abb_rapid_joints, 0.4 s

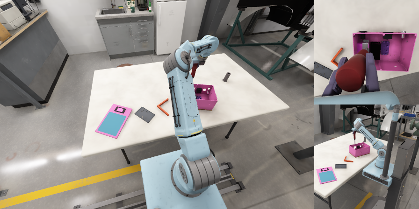R joints -1 59 -66 71 46 81 101, 669 -303 1085, 34 -6 -94, -16 -99 1, 34. Torso joints 586. Base. Camera 14 167 1567, 61 -16 -78, -25 -97 0
MoveAbsJ [-1.1,58.8,-66.0,71.0,45.6,81.2,101.4], vmax, fine, tool0;
g_MoveTo 34.0;
Set_torso [585.6];
Set_base [0.0,0.0,0.0];

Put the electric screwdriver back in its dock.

MoveAbsJ [-1.0,58.6,-65.9,71.1,45.4,81.4,101.3], vmax, fine, tool0;
g_MoveTo 0.3;
Set_base [-0.8,-57.2,0.0];
